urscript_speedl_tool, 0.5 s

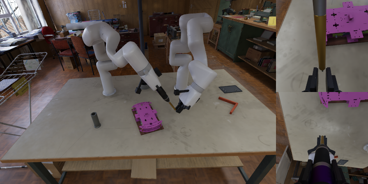R 87 430 647, 51 86 8, -22 4 98, 31. L 206 586 668, -58 80 -12, -17 2 99, 13. Camera 724, -4 55 83, 100 8 0

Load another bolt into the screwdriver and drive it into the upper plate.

speedl(in_tool([0.001, 0.000, -0.032, 0.00, 0.00, 0.00]), a=5) # right
rq_move(255) # right
speedl(in_tool([0.001, -0.001, -0.038, 0.00, 0.00, 0.00]), a=5) # left
rq_move(218) # left
